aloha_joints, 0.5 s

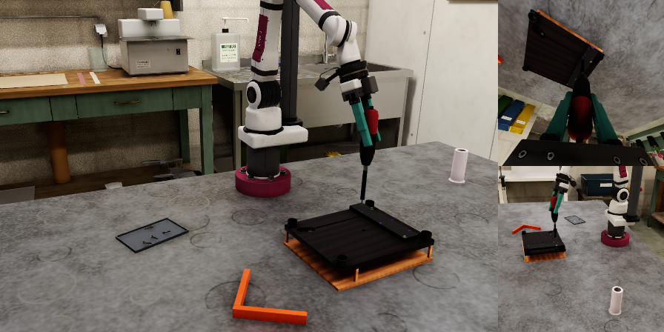R joints -10 3 118 -1 45 -36, 376 97 245, 33 18 -93, -47 88 0, 34. Camera 1182 -538 537, -87 36 -34, 38 92 0
[-0.182, 0.049, 2.061, -0.022, 0.780, -0.633, 0.42]

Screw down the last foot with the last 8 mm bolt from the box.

[-0.185, 0.045, 2.061, 0.026, 0.807, -0.783, 0.00]
